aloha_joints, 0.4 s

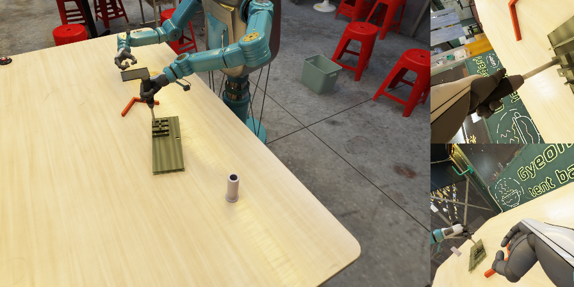R joints 41 14 -11 67 95 -70 5, 570 -80 129, -33 92 -19, 94 33 -4, 4, tips 18 33 106, 18 60 108, 6 44 74. L joints 103 55 -115 109 3 -49 25, 644 302 182, 72 56 -42, -60 80 3, 0, tips 67 -96 78, 21 -31 71, 5 -29 59. Torso joints 252. Base. Camera 839 1181 833, -36 -61 -71, -87 50 1
[1.789, 0.965, -2.003, 1.905, 0.047, -0.854, 0.443, 0.00, 0.067, -0.096, 0.078, 0.021, -0.031, 0.071, 0.005, -0.029, 0.059, 0.720, 0.248, -0.193, 1.167, 1.652, -1.215, 0.095, 0.04, 0.018, 0.033, 0.106, 0.018, 0.060, 0.108, 0.006, 0.044, 0.074, 0.252, 0.000, 0.000, 0.000]

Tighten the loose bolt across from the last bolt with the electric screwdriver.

[1.773, 0.961, -2.003, 1.902, 0.023, -0.861, 0.455, 0.00, 0.065, -0.096, 0.080, 0.021, -0.031, 0.065, 0.005, -0.035, 0.057, 0.722, 0.247, -0.194, 1.165, 1.651, -1.215, 0.094, 0.04, 0.018, 0.033, 0.106, 0.018, 0.060, 0.108, 0.006, 0.044, 0.073, 0.252, 0.000, 0.000, 0.000]
